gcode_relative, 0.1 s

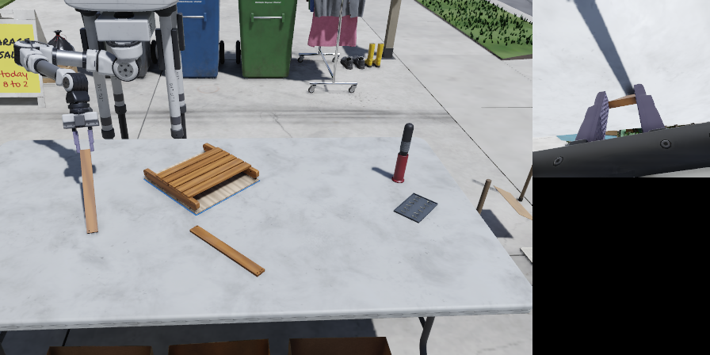R 661 -86 931, 45 9 -89, -21 98 0, 32. Base. Camera 2086 416 1727, -84 7 -54, 7 100 2

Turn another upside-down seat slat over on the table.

G91 G1 X-9.2 Y-1.6 Z-17.2 A-0.8 B3.2 C0.0 S20.0
